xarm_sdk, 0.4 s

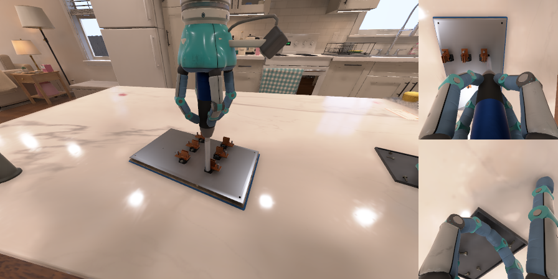R 397 -472 10, 2 -1 -100, 54 84 0, 0, tips 0 -5 110, 83 0 119, 0 5 111, -77 0 121. L 396 30 158, 0 -1 -100, -91 -41 1, 23, tips 0 19 122, 17 0 122, 0 -17 121, -19 0 122. Base. Camera 165 7 262, 83 7 -56, 8 -100 0
right.set_servo_cartesian([397.3, -471.6, 9.8, -179.8, 1.2, 147.5])
right.set_gripper_position(0)
right.move_thumb(0.0, -5.4, 110.5)
right.move_index(82.7, 0.0, 119.0)
right.move_middle(0.0, 5.0, 110.6)
right.move_ring(-77.2, 0.0, 121.2)
left.set_servo_cartesian([395.8, 30.0, 158.1, 179.7, -0.4, -65.9])
left.set_gripper_position(157)
left.move_thumb(0.0, 19.5, 121.7)
left.move_index(17.4, 0.0, 121.8)
left.move_middle(0.0, -17.3, 121.5)
left.move_ring(-19.4, 0.0, 121.7)
base.move(0.0, 0.0, 0.0)

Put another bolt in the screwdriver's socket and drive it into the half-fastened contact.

right.set_servo_cartesian([396.8, -471.7, 11.0, -179.8, 1.0, 147.5])
right.move_thumb(0.0, -0.8, 107.2)
right.move_index(84.6, 0.0, 116.8)
right.move_middle(0.0, -3.0, 104.1)
right.move_ring(-75.1, 0.0, 122.2)
left.set_servo_cartesian([396.4, 31.0, 153.1, 179.5, -0.3, -65.8])
left.set_gripper_position(57)
left.move_thumb(0.0, -7.5, 104.7)
left.move_index(-21.6, -2.0, 86.7)
left.move_middle(-2.0, 21.7, 86.5)
left.move_ring(20.6, -2.0, 88.2)
